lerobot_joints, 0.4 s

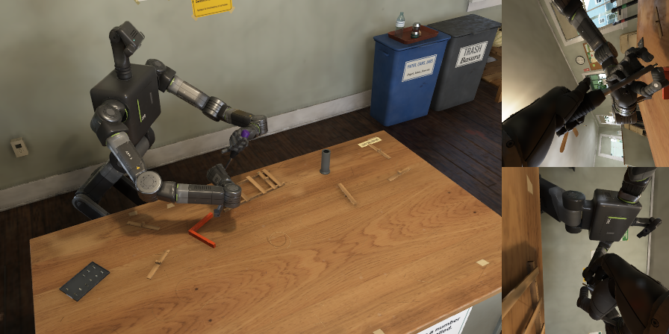R joints 58 35 -59 57 141 -106 -154, 448 -142 880, -2 89 -46, -89 19 41, 3, tips 18 33 107, 18 61 108, 7 43 74, -10 40 66, -21 39 60. L joints 60 3 -45 56 -49 66 39, 544 -157 1011, 34 -92 -21, 78 40 -48, 0, tips 64 -97 79, 21 -37 84, 5 -30 72, -10 -28 66, -29 -45 75. Torso joints 270. Base. Camera 977 -1519 2001, -22 77 -59, 97 25 -5
{"right_j1.pos": 57.8, "right_j2.pos": 34.7, "right_j3.pos": -59.1, "right_j4.pos": 57.2, "right_j5.pos": 141.4, "right_j6.pos": -106.0, "right_j7.pos": -153.9, "right_grip.pos": 4, "right_thumb_x.pos": 17.7, "right_thumb_y.pos": 33.5, "right_thumb_z.pos": 106.8, "right_index_x.pos": 18.2, "right_index_y.pos": 60.5, "right_index_z.pos": 107.8, "right_middle_x.pos": 6.6, "right_middle_y.pos": 43.3, "right_middle_z.pos": 74.2, "right_ring_x.pos": -9.8, "right_ring_y.pos": 40.5, "right_ring_z.pos": 66.2, "right_little_x.pos": -21.4, "right_little_y.pos": 38.7, "right_little_z.pos": 59.6, "left_j1.pos": 60.1, "left_j2.pos": 2.5, "left_j3.pos": -44.7, "left_j4.pos": 55.7, "left_j5.pos": -48.7, "left_j6.pos": 66.3, "left_j7.pos": 38.7, "left_grip.pos": 0, "left_thumb_x.pos": 63.8, "left_thumb_y.pos": -96.9, "left_thumb_z.pos": 78.6, "left_index_x.pos": 20.8, "left_index_y.pos": -37.1, "left_index_z.pos": 84.2, "left_middle_x.pos": 5.2, "left_middle_y.pos": -29.8, "left_middle_z.pos": 71.6, "left_ring_x.pos": -10.5, "left_ring_y.pos": -28.0, "left_ring_z.pos": 66.3, "left_little_x.pos": -28.8, "left_little_y.pos": -45.2, "left_little_z.pos": 75.1, "t1.pos": 270.1, "forward.pos": 0.0, "left.pos": 0.0, "turn_left.pos": 0.0}

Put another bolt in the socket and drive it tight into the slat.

{"right_j1.pos": 56.6, "right_j2.pos": 36.1, "right_j3.pos": -58.6, "right_j4.pos": 59.2, "right_j5.pos": 141.8, "right_j6.pos": -101.0, "right_j7.pos": -149.3, "right_grip.pos": 4, "right_thumb_x.pos": 17.7, "right_thumb_y.pos": 33.6, "right_thumb_z.pos": 106.8, "right_index_x.pos": 18.1, "right_index_y.pos": 60.6, "right_index_z.pos": 107.7, "right_middle_x.pos": 6.6, "right_middle_y.pos": 43.6, "right_middle_z.pos": 73.6, "right_ring_x.pos": -9.8, "right_ring_y.pos": 39.8, "right_ring_z.pos": 65.5, "right_little_x.pos": -21.2, "right_little_y.pos": 38.6, "right_little_z.pos": 59.6, "left_j1.pos": 59.7, "left_j2.pos": 8.3, "left_j3.pos": -46.0, "left_j4.pos": 65.8, "left_j5.pos": -52.0, "left_j6.pos": 58.8, "left_j7.pos": 44.6, "left_grip.pos": 0, "left_thumb_x.pos": 64.2, "left_thumb_y.pos": -96.0, "left_thumb_z.pos": 79.8, "left_index_x.pos": 20.9, "left_index_y.pos": -37.1, "left_index_z.pos": 81.1, "left_middle_x.pos": 5.4, "left_middle_y.pos": -31.6, "left_middle_z.pos": 68.5, "left_ring_x.pos": -11.1, "left_ring_y.pos": -29.6, "left_ring_z.pos": 63.3, "left_little_x.pos": -28.9, "left_little_y.pos": -45.1, "left_little_z.pos": 74.0, "t1.pos": 270.2, "forward.pos": 0.0, "left.pos": 0.1, "turn_left.pos": 0.0}
